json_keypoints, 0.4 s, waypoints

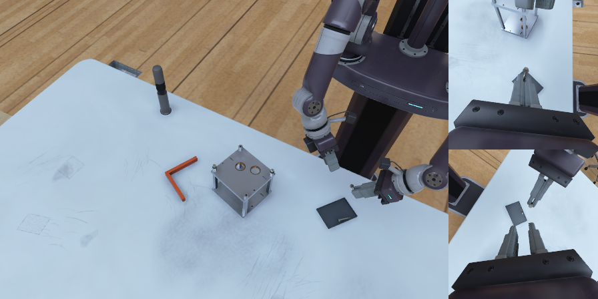R 431 -81 1014, 1 51 -86, 73 58 35, 25. L 436 22 940, 13 -64 -76, -99 0 -17, 4. Base. Camera 1066 -72 1863, -50 -29 -81, -49 87 0
{"right": {"points": [429.9, -141.7, 1117.5, 415.1, -93.8, 1006.2, 447.9, -67.8, 1022.0]}, "left": {"points": [420.2, 98.6, 1030.9, 424.1, 22.2, 937.7, 447.5, 22.3, 941.7]}, "base": [0.0, 0.0, 0.000]}

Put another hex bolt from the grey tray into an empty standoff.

{"right": {"points": [417.8, -117.0, 1092.9, 424.2, -60.8, 985.1, 432.5, -29.4, 1009.6]}, "left": {"points": [420.4, 98.6, 1030.7, 426.1, 22.2, 937.8, 445.9, 22.3, 941.1]}, "base": [-0.1, 0.8, 0.000]}
